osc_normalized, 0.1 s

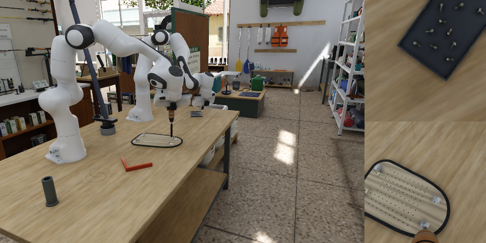R 507 -24 234, -35 48 -81, 83 56 -3, 33. L 481 538 87, -25 13 -96, 48 87 -1, 8. Camera 1134 -1221 605, -40 86 -32, 91 42 -2

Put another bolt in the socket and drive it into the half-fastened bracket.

[0.000, 0.000, 0.000, 0.000, 0.000, 0.000, 0.43, -0.057, 0.064, -0.009, -0.030, -0.034, -0.191, 0.78]
